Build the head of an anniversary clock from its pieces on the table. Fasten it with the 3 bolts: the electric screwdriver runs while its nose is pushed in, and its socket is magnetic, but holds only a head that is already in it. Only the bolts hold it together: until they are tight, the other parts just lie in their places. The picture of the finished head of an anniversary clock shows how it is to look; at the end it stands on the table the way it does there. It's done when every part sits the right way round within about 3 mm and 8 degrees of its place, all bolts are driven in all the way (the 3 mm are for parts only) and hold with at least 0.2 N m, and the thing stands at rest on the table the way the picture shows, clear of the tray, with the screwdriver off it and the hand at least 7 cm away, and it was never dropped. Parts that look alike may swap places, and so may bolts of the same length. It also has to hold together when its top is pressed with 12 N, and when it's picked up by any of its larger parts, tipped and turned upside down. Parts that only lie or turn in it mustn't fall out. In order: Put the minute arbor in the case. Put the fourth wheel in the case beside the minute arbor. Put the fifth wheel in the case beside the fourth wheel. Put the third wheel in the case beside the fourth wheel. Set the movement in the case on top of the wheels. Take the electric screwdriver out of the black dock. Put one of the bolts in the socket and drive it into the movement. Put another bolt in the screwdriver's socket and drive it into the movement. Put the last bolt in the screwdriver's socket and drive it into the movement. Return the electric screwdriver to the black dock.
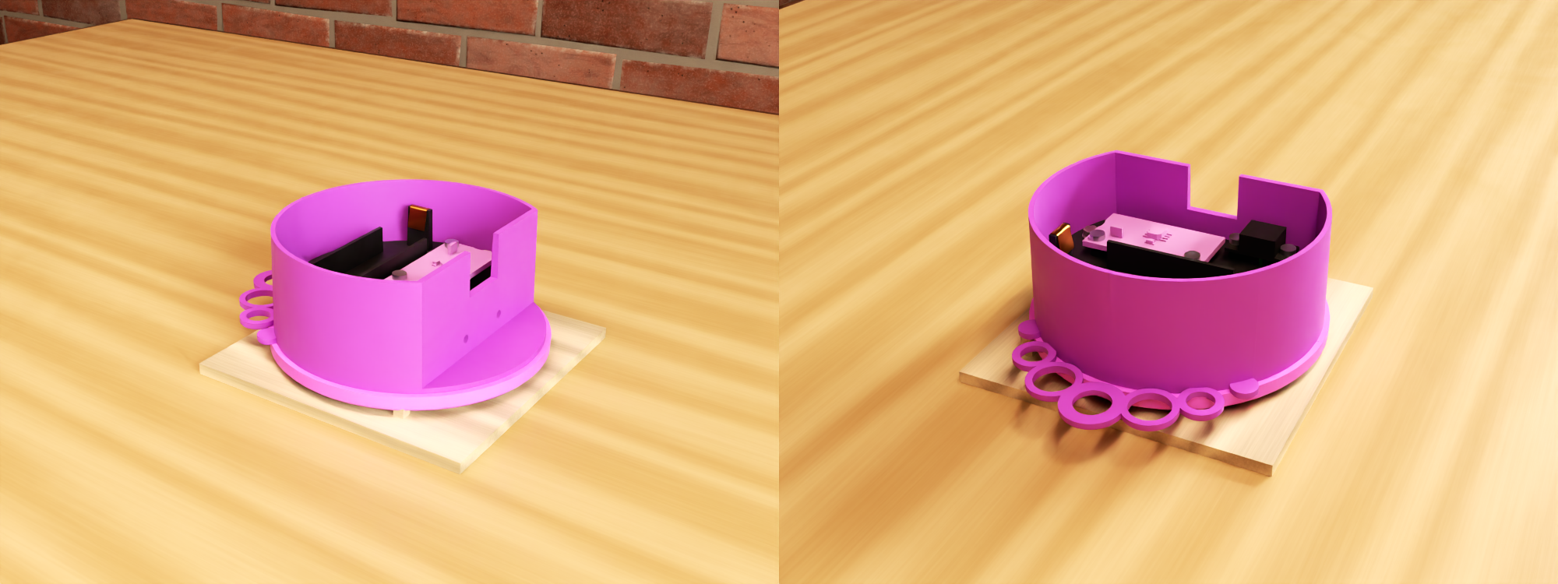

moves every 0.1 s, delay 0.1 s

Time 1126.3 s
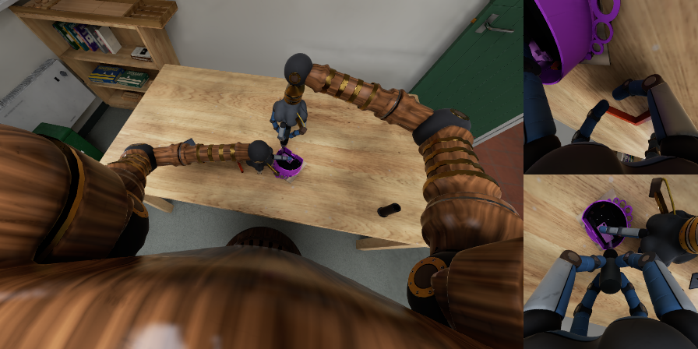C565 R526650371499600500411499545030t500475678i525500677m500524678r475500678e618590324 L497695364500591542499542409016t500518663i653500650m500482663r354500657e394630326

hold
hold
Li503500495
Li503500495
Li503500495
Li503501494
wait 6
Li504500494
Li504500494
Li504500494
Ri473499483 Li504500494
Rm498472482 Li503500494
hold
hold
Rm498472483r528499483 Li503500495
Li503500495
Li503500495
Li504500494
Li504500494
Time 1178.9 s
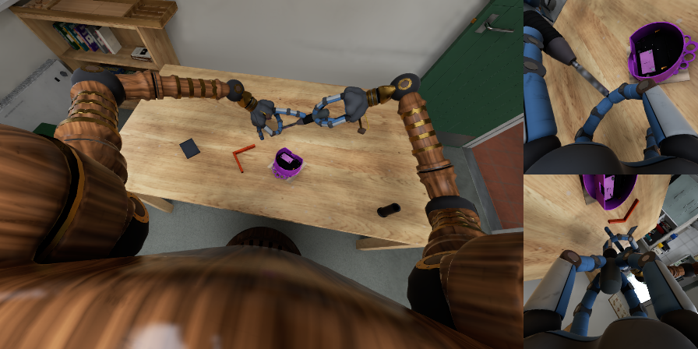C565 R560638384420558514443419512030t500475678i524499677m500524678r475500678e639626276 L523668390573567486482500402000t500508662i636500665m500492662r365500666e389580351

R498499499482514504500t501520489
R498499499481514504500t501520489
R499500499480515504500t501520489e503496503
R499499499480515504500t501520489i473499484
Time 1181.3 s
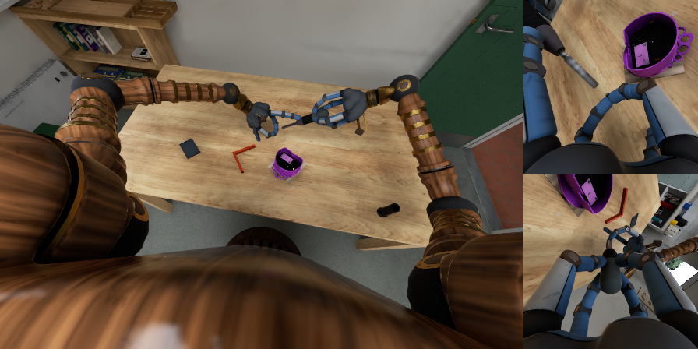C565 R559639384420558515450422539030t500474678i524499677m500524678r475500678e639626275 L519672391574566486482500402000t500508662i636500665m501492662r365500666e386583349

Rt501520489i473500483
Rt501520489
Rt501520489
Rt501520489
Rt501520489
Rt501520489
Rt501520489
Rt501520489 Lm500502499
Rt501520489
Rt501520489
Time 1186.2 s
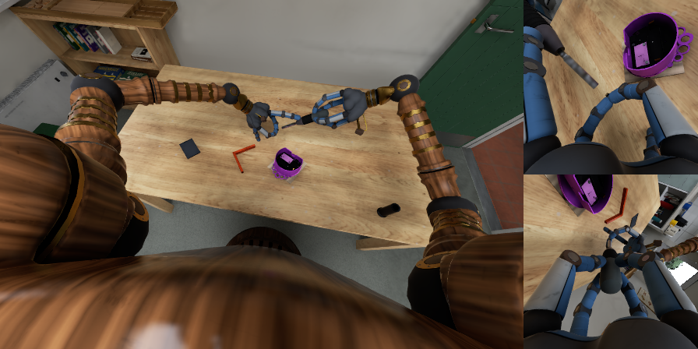C565 R559639384420558515450422539030t500474678i525499677m500524678r475500678e639626275 L519672391573566486482500402000t500508662i636500665m501492663r365500666e386583349

Rt502520489 Lm500502499
Rt502520489
Rt502520489
Rt502520489
Rt502520489
Rt502520489
Rt502520489 L501498499
Rt502520489 L503497499
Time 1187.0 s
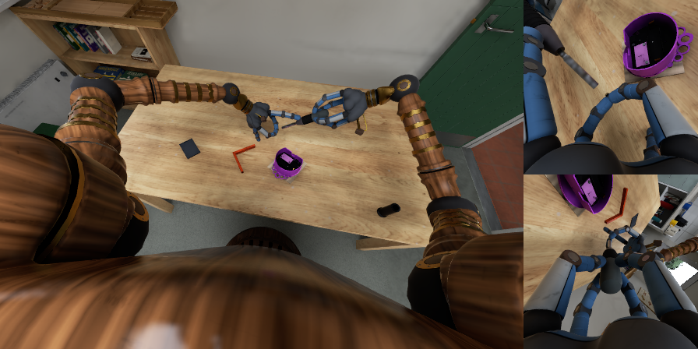C565 R559639384420558515450422539030t500474678i525499677m500524678r475500678e639626275 L519672391573566486482500402000t500508663i636500665m501492663r365500666e386583349

Rt502520489 L504495499
Rt502520489 L505494499
Rt502520489 L505494499
Rt502520489 L505495498
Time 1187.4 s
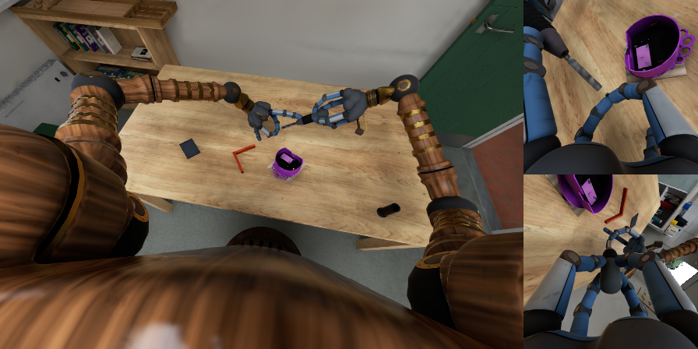C565 R559639384420558515450422539030t500474678i525499677m500524678r475500678e639626275 L521670391573566486482500402000t500508663i636500665m501492663r365500666e387582350

Rt502520489 L504496498
Rt502520489 L502496499
Rt502520489
Rt502520489
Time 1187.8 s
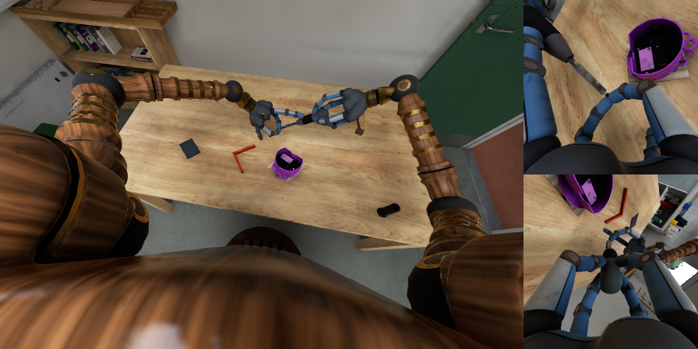C565 R559639384420558515450422539030t500474678i525499677m500524678r475500678e639626275 L522669391573566486482500402000t500508663i636500665m501492663r365500666e388581351

Rt502520489
Rt502520489
Rt502520489
Rt502520489
Rt502520489
Rt502520489
Rt502520489
Rt502520489i473501483
Rt502520489 Lm499502498
Rt502520489
Rt502520489
Rt502520489 Lm500502499
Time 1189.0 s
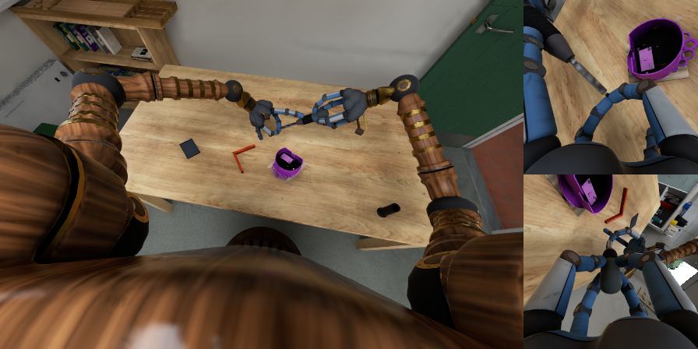C565 R559639384420558515450422539030t500475678i524499677m500524678r475500678e639626275 L522669391573566486482500402000t500508663i636500665m500492662r365500666e388581350

Rt502520489
Rt502520489
Rt502520489m499473483
Rt502520489
Rt502520489i473500483
Rt502520489
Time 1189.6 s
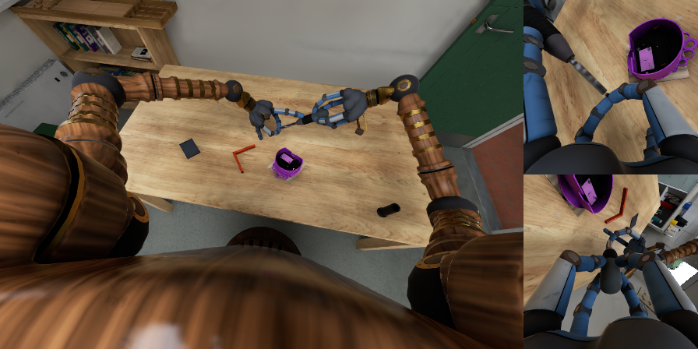C565 R559639384420558515450422539030t500474678i524499677m500524678r475500678e639626275 L522669391573566486482500402000t500508663i636500665m500492663r365500666e388581350

Rt502520489
Rt502520489
Rt502520489 L500500498
Rt502520489 L501500498
Rt502520489 L502499498
Rt502520489 L502497499
Rt502520489 L502497499
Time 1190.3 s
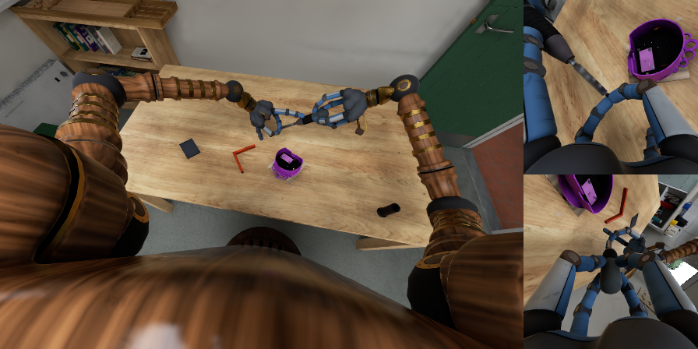C565 R559639384420558515450422539030t500474678i524499677m500524678r475500678e639626275 L523669391574566486482500402000t500508663i636500665m500492663r365500666e388581351

Rt502520489 L502497498
Rt502520489 L502497498
R499499499504497500500t502520489
R499499499512490498500t502520489
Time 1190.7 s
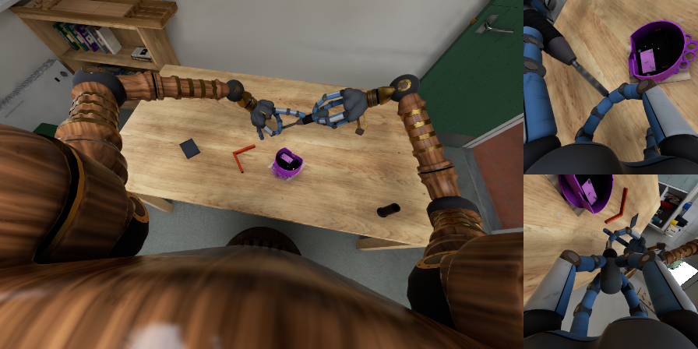C565 R559638384420558515450422538030t500475678i524499677m500524678r475500678e639626275 L523668391573566486482500402000t500508663i636500665m500492663r365500666e389581351

R498499498518486497500t502520489e499499505
R498499499520485497500t502520489
R499499499520485497500t502520489
R499499499519485497500t502520489
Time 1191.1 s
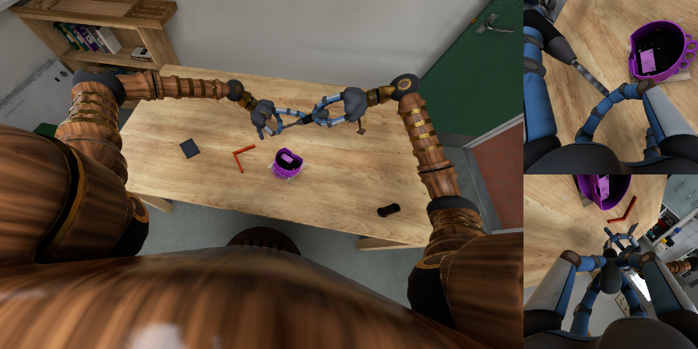C565 R560638384420559514441419502030t500475678i524499677m500524678r475500678e639626276 L523668391573566486482500402000t500509663i636500665m500492663r365500666e389580351

R498499499511491498500t502520489
R498499498496503501500t502520489 Lm501502498
R498499498484512503500t502520489e502497502
R498499498481515504500t502520489
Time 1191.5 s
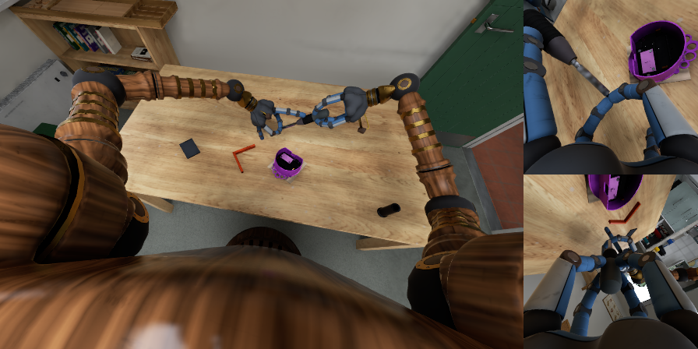C565 R560638384420559513441419504030t500475678i524499677m500524678r475500678e639626276 L523668391573566486482500402000t500508663i636500665m500492663r365500666e389580351

R498499499481515504500t502520489
R499499499481515504500t502520489
R499499499481514504500t502520489
R499499499481515505500t502520489e502497502
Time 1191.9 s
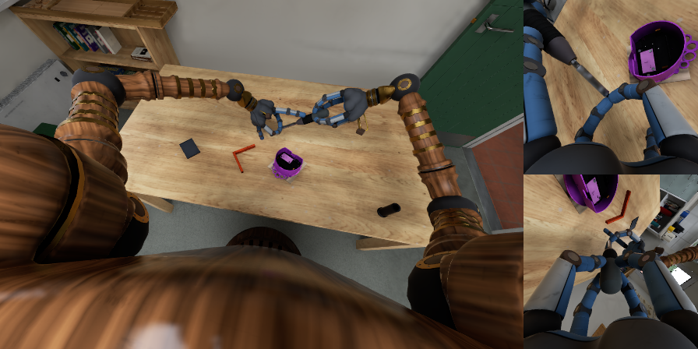C565 R559638384420559514450423539030t500475678i524499677m500524678r475500678e639626276 L523668391573566486482500402000t500508662i636500665m500492663r365500666e389580351

R499499499481515505500t502520489
R499499499481515504500t502520489 L501498498
R499499499481515504500t502520489
R499499499481514504500t502520489
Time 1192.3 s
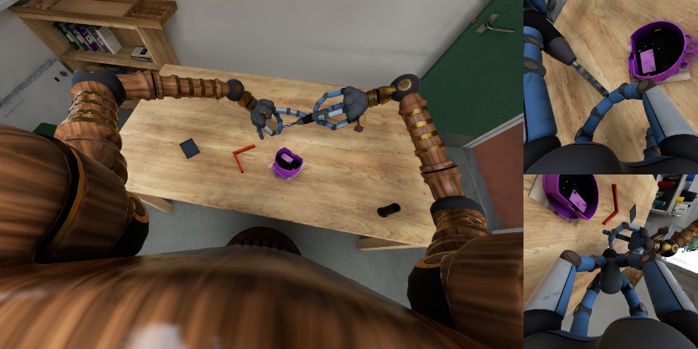C565 R560638384420558516465434567030t500475678i524499677m500524678r475500678e641624275 L523667391573567486482500402000t500508662i636500665m500492663r365500666e389580351

R498499499489508503500t502520489
R498499499505497500500t502520489
R498499499516488498500t502520489e498500503 L500499499
R499499499520484497500t502520489r528500483 L499500499
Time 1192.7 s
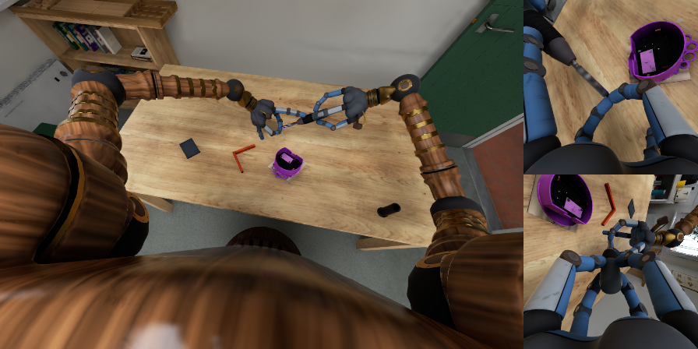C565 R559638384420558516467436569030t500475678i524499677m500524678r475500678e641624275 L523667391573567486482500402000t500508662i636500665m500492663r365500666e389580351

R499499499520484497500t502520489 L498501499
R498499499520485497500t502520489 L497501500
R499498499516489497500t502520489 L496502500
R500498499508494499500t502520489 L495503500
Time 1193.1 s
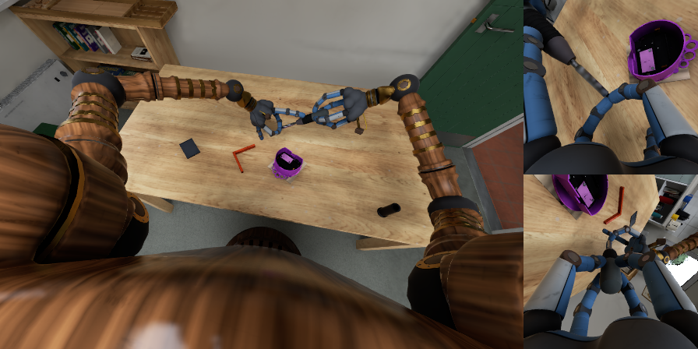C565 R559638384420558515451423541030t500475678i524499677m500524678r475500678e639626276 L523668391574566486482500402000t500508662i636500665m500492662r365500666e388581350

Rt502520489 L494504500
Rt502520489 L494504500
Rt502520489 L493504500e501504499
Rt502520489 L493505500
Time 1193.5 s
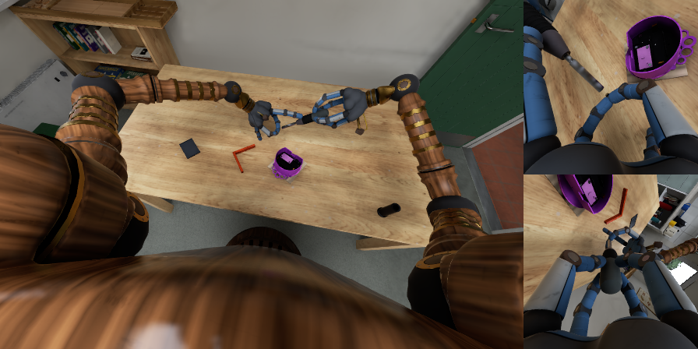C565 R559638384420558514450422538030t500474678i524499677m500524678r475500678e639626276 L520671391574566486482500402000t500508662i636500665m500492662r365500666e387583349

Rt502520489 L495504500
Rt502520489
Rt502520489
Rt502520489
Rt502520489
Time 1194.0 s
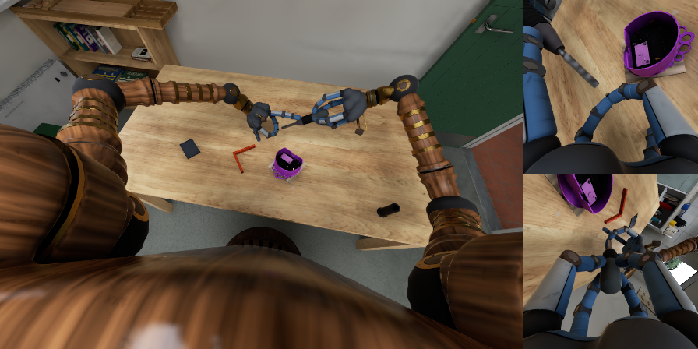C565 R559639384420558514450422539030t500474678i524499677m500524678r475500678e639626276 L519672392574566486482500402000t500508662i636500665m500492662r365500666e386584349

Rt502520489
Rt502520489
Rt502520489
Rt502520489
Rt502520489
Rt502520489
Rt502520489
Rt502520489
Rt502520489
Rt502520489
Rt502520489
Rt502520489
Rt502520489i473499483
Rt502520489
Rt502520488
Rt502520488
Rt502520489
Rt502520489 Lm500502499
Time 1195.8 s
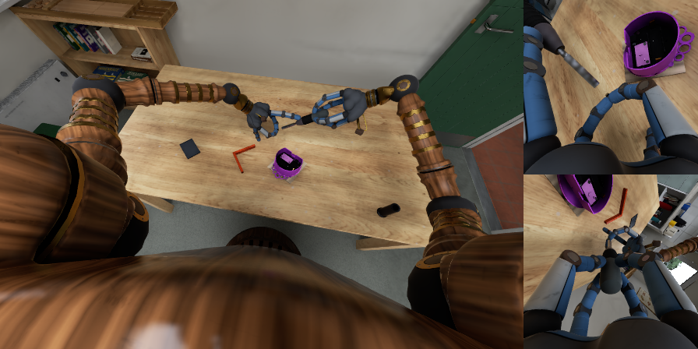C565 R559639384420558514450422539030t500475677i524499677m500524678r475500678e639626276 L519672392573566486482500402000t500508662i636500665m500492662r365500666e386584349

Rt502520489
Rt502520489
Rt502520489
Rt502520489
Rt502520489i473500483
Rt502520489
Rt502520489
Rt502520489
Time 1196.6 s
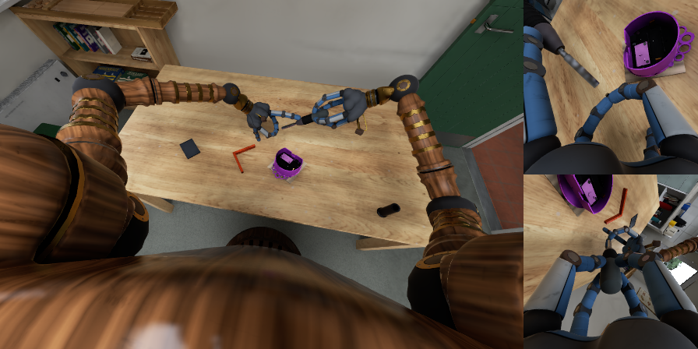C565 R559639384420558514450422539030t500475677i524499677m500524678r475500678e639626276 L519672392573566486482500402000t500508663i636500665m500492663r365500666e386584349

Rt502520489
Rt502520489
Rt502520489
Rt502520489
Rt502520489
Rt502520489
Rt502520489
Rt502520489
Rt502520489
Rt502520489
Rt502520489
Rt502520489
Rt502520489
Rt502520489
Rt502520489
Rt502520489
Rt502520489
Rt502520489
Rt502520489
Rt502520489
Rt502520489
Rt502520489
Rt502520489
Rt502520489
Rt502520489
Rt502520489
Rt502520489
Rt502520489
Rt502520489
Rt502520489
Rt502520489
Rt502520489
Rt502520489
Rt502520489
Rt502520489
Rt502520489
Rt502520489
Rt502520489
Rt502520489
Rt502520489m499472483
Rt502520489
Rt502520489
Rt502520489
Rt502520489
Rt502520489
Rt502520489
Rt502520489
Rt502520489
Rt502520489
Rt502520489 L501497499
Rt502520489 L503495498
Rt502520489 L504494498
Rt502520489 L504494497
Rt502520489 L504494497
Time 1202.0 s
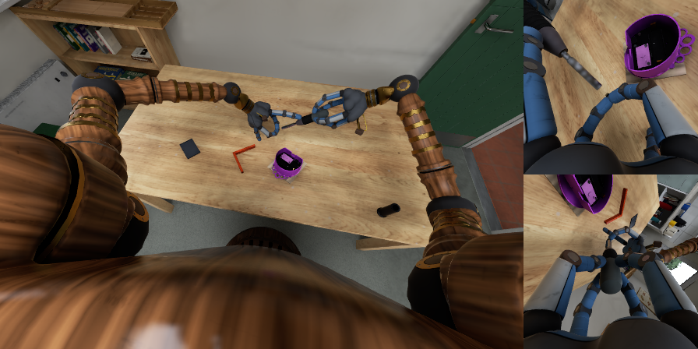C565 R559639384420558514450422539030t500475677i524499677m500524678r475500678e639626276 L520671391573566486482500402000t500508663i636500665m500492663r365500666e387583349

Rt502520489 L504494498
Rt502520489
Rt502520489 L501497499
Rt502520489
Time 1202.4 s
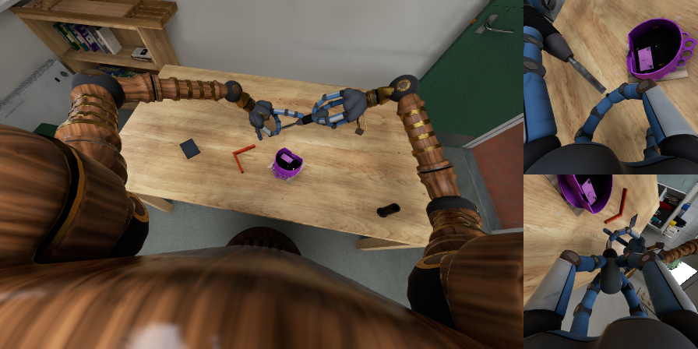C565 R559639384420558514450422539030t500475677i524499677m500524678r475500678e639626276 L522669391573567486482500402000t500508663i636500665m500492663r365500666e387581350

Rt502520489
Rt502520489
Rt502520489
Rt502520489
Rt502520489
Rt502519489
Rt502519489
Rt502520489
Rt502520489
Rt502520489
Rt502519489
Rt502519489
Rt502520489
Rt502520489
Rt502520489
Rt502519489
Rt502519489
Rt502520489
Rt502520489
Rt502520489
Rt502519489 L500500498
R500498498t502519489 L501500498
Rt502520489 L502499498
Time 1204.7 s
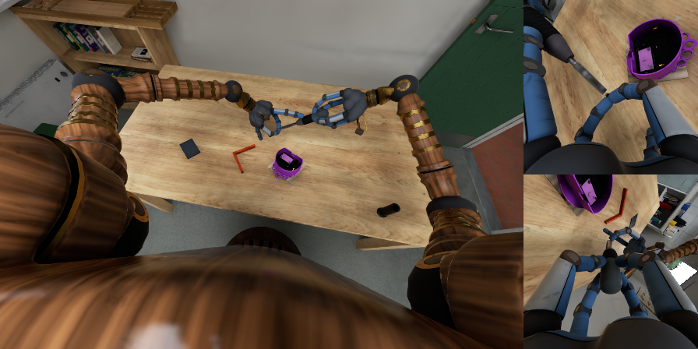C565 R559639384420558514450422539030t500475677i524499677m500524678r475500678e639626276 L522669391573566486482500402000t500508663i636500665m500492663r365500666e388582350

Rt502520489 L502497498
Rt502520489 L502497498
Rt502519489r527499483 L502497498
Rt502519489 L502497499
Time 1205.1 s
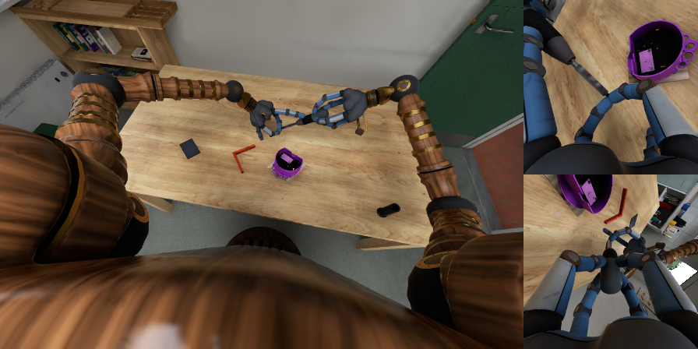C565 R559639384420558514450422539030t500475677i524499677m500524678r475500678e639626275 L523668390573566486482500402000t500508662i636500665m500492663r365500666e388581351

R499498499504497499500t502519489 L501497499
R499499499512491498500t502519490
R499499499518486497500t502520490e499501504
R498499499520484497500t502520489 Le504501502
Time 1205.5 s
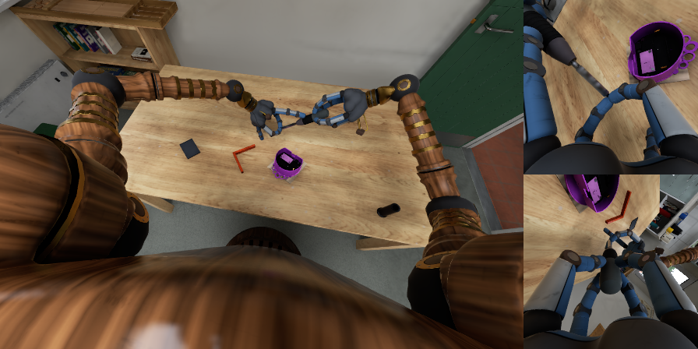C565 R560638384420558514444419520030t500474678i524499677m500524678r475499678e639626276 L523668390573567486482500402000t500508663i636500665m500492663r365500666e388580351

R498499499520485497500t502520489
R499499499519486497500t502520489
Rt502520489m500472483
R498499498495504502500t502520489
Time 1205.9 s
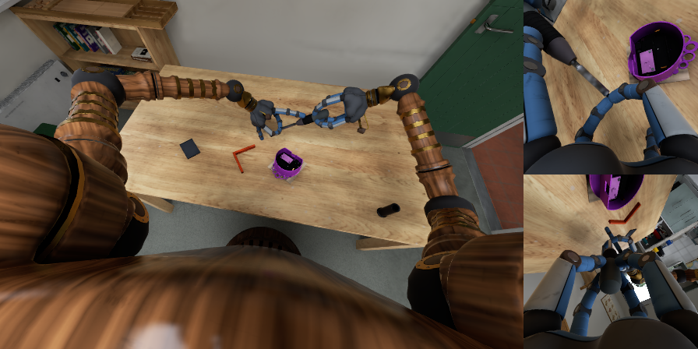C565 R560639384420559513440421489030t500474678i524499677m500524678r475499678e638627276 L523668390573567486482500402000t500508662i636500665m500492663r365500666e388580351

R498499498484513504500t502520489e502499502
R498499499480515504500t502520489
R499499499480515504500t502520489
R499499499481515504500t502520489
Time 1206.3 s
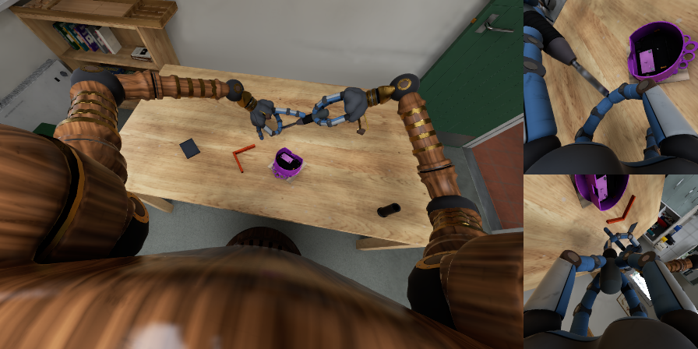C565 R559638384420558514445419523030t500474678i524499677m500524678r475499678e639626276 L523667390573567486482500402000t500508662i636500665m500492663r365500666e388580351

R499499499482515504500t502520489
R499499499481515504500t502520489r527500484e502496502
R500498499480515504500t502520489
R500498499481515504500t502520489
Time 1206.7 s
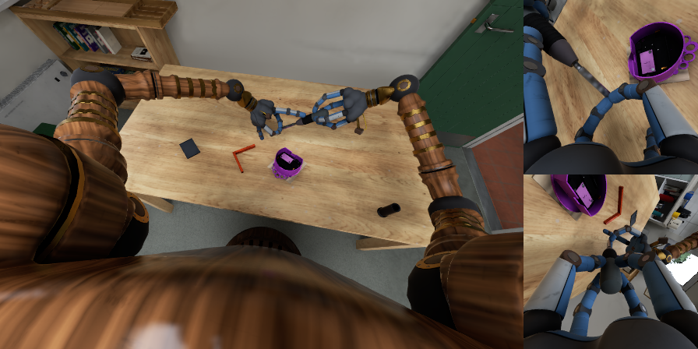C565 R559638384420558515459429557030t500474678i524499677m500524678r475499678e640625275 L523667390573566486482500402000t500508663i636500665m500492663r365500666e388580351

R500498499482515504500t502520489
R500498498482514504500t502520489
R500498498491507502500t502520489
R500498499506495499500t502520489
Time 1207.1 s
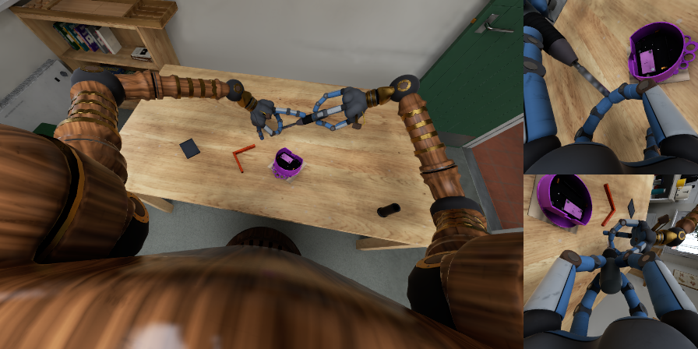C565 R559638384421559516473443578030t500474678i524499677m500524678r475499678e641625275 L523667390573566486482500402000t500508662i636500665m500492663r365500666e388580351

R500498499517487498500t502520489e499500504
R499499499520485498500t502520489 L499500499
R500498499520486497500t502520489 L498501500
R499498499519486497500t502520489 L496502500m500503498
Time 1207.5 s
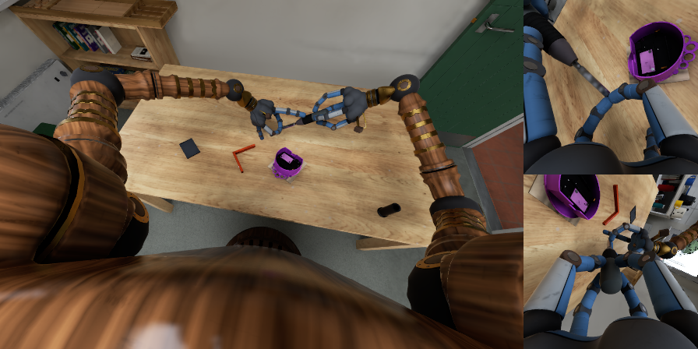C565 R559638384420558515457427553030t500474678i524499677m500524678r475499678e640625275 L523667391573566486482500402000t500508662i636500665m501492663r365500666e388580351

R499498499514489498500t502520489 L495502499
Rt502520489 L495503499
R500498498502499500500t502520489 L494503500
Rt502520489 L493504500
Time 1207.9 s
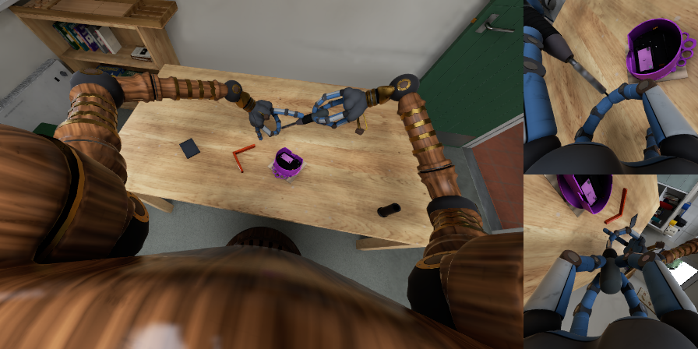C565 R559638384420558514450422539030t500474678i524499677m500524678r475499678e639626276 L521669391574566486482500402000t500508662i636500665m501493662r365500666e387582350

R500498499t502520489 L494505500
Rt502520489 L494505500
Rt502520489 L495503500e501503500
Rt502520489
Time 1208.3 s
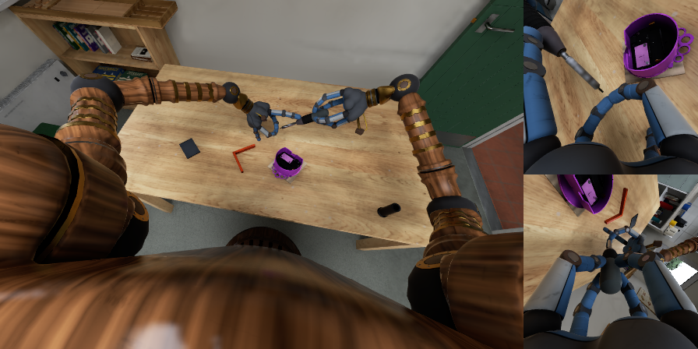C565 R559638384420558515450422539030t500474678i524499677m500524678r475499678e639626276 L519671391574566486482500402000t500508662i636500665m501493662r365500666e386583349

Rt502520489
Rt502520489
Rt502520489
Rt502520489
Rt502520489
Rt502520489
Rt502520489
Rt502520489
Rt502520489r527501484
Rt502520489
Rt502520489
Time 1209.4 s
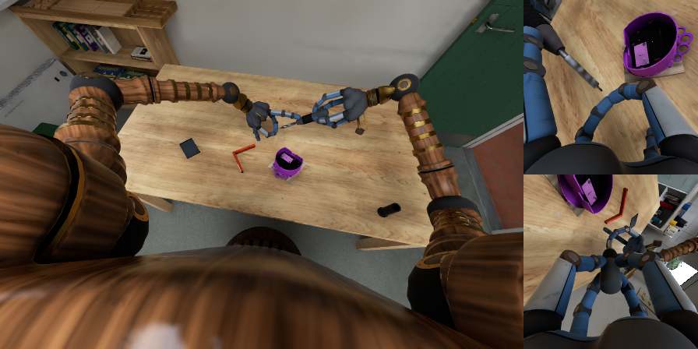C565 R559638384420558515450422539030t500474678i524499677m500524678r475500678e639626276 L518671391573566486482500402000t500508662i636500665m501493662r365500666e386583349

Rt502520489m500472483
Rt502520489
Rt502520489i473500484r527500484
Rt502520489
Rt502520489
Rt502520489
